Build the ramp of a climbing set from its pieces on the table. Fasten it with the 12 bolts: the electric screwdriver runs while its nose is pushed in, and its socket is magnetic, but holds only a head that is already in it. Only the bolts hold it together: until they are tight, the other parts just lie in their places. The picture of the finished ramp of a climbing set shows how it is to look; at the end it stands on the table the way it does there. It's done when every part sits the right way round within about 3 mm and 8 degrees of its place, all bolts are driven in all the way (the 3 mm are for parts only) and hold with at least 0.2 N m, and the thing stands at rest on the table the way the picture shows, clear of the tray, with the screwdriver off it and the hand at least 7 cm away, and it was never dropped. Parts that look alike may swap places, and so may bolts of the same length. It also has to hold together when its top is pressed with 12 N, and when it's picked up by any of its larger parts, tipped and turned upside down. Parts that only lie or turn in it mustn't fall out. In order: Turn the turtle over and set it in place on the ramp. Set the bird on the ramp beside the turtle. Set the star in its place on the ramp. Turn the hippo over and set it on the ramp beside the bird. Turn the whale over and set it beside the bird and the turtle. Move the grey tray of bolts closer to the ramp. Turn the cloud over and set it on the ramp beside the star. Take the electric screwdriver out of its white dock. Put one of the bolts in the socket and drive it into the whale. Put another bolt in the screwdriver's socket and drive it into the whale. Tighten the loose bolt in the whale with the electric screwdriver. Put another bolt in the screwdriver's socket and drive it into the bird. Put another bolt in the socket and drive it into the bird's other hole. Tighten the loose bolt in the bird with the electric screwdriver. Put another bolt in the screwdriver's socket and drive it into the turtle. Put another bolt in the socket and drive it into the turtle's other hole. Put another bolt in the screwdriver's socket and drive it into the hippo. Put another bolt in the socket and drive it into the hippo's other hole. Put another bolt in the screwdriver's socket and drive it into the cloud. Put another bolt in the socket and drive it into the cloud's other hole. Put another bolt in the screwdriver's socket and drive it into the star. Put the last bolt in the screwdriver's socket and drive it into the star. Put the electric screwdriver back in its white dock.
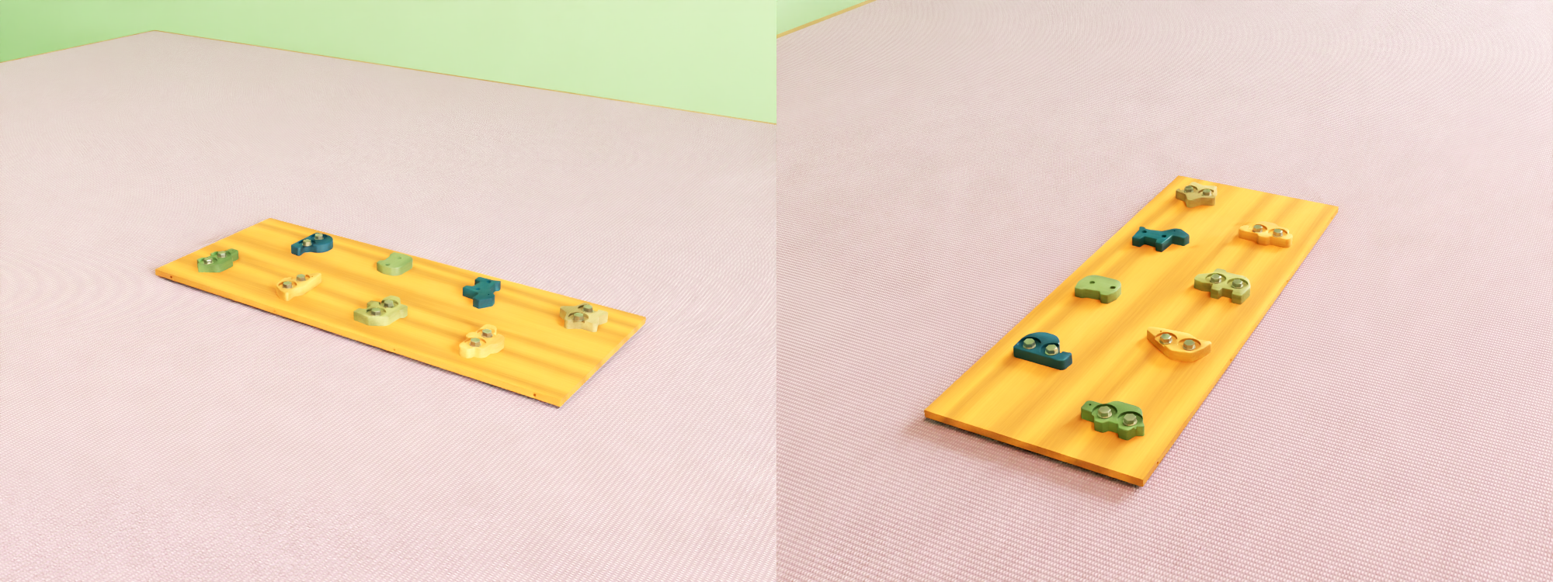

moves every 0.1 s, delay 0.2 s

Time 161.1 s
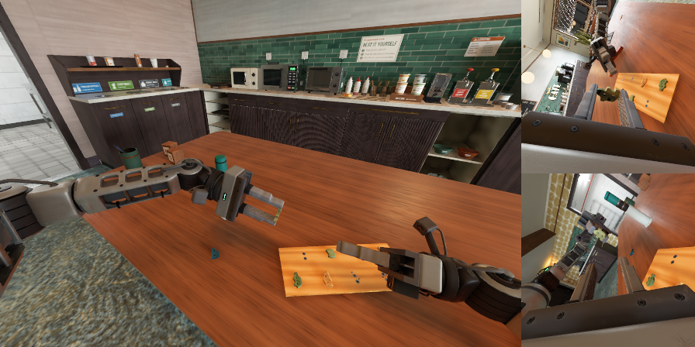C531 R538575308407500537525575562039e618568222 L510567322591524466472596492034e398551303 E522531

L540511482467498501500
L531509486475499501500
L519507491484499501500
L509503496493500500500
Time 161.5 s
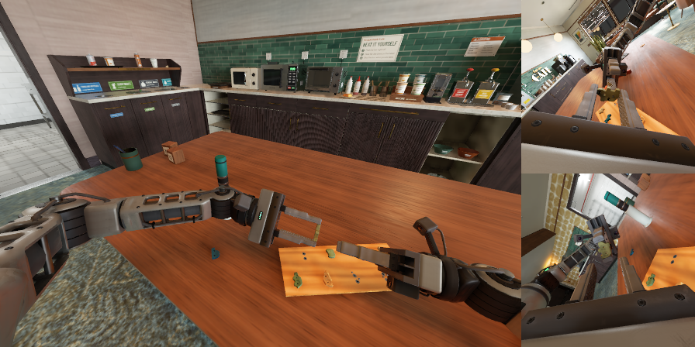C531 R538575308407500537525575562039e618568222 L531572313593504463472574438034e410561309 E522531

L503501499498500500500
L500500500
hold
hold
